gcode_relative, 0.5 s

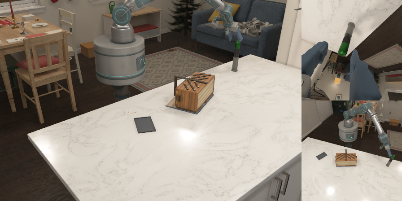R 695 390 1020, 15 51 -85, -96 28 0, 62. Base. Camera 907 -1829 1674, -31 83 -47, 94 34 -1

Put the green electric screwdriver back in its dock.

M2
